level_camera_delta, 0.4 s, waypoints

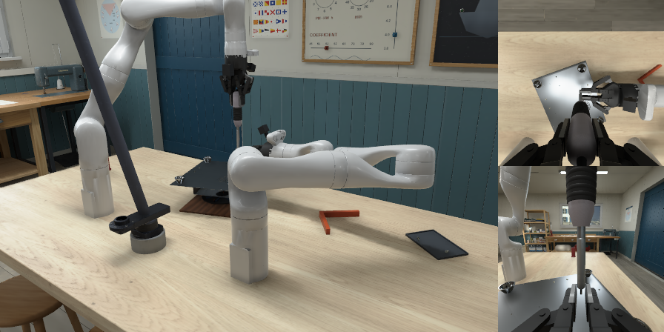R -31 410 1418, -79 9 60, 61 0 80, 12. L -46 226 1430, 0 100 0, 79 0 -61, 31. Camera 599, -1 31 95, 100 2 0

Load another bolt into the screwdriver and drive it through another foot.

R500501500500500500500 L500491500500500500490
